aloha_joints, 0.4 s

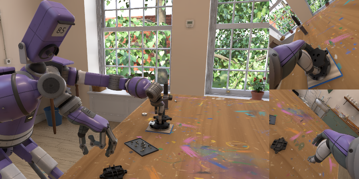R joints 125 69 -78 105 79 -67 23, 566 -289 945, 1 0 -100, 97 25 1, 51, tips 15 14 124, 24 79 126, 6 80 125, -10 40 66. L joints 110 37 -77 69 44 -109 120, 624 346 814, 4 2 -100, 7 -100 -2, 56, tips 16 -12 124, 24 -84 125, 6 -83 126, -10 -43 56. Torso joints 306. Base. Camera 853 -791 1256, -31 92 -22, 95 32 -1
[1.921, 0.649, -1.347, 1.207, 0.772, -1.901, 2.094, 0.59, 0.016, -0.012, 0.124, 0.024, -0.084, 0.125, 0.006, -0.083, 0.126, -0.010, -0.043, 0.056, 2.175, 1.210, -1.365, 1.839, 1.384, -1.174, 0.407, 0.53, 0.015, 0.014, 0.124, 0.024, 0.079, 0.126, 0.006, 0.080, 0.125, -0.010, 0.040, 0.066, 0.306, 0.000, 0.000, 0.000]

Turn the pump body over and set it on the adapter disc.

[1.919, 0.650, -1.345, 1.207, 0.771, -1.900, 2.095, 0.50, 0.015, -0.015, 0.124, 0.024, -0.082, 0.125, 0.006, -0.082, 0.125, -0.010, -0.043, 0.056, 2.175, 1.210, -1.365, 1.839, 1.385, -1.174, 0.406, 0.52, 0.015, 0.014, 0.124, 0.024, 0.080, 0.125, 0.006, 0.080, 0.125, -0.010, 0.040, 0.065, 0.306, 0.000, 0.000, 0.000]
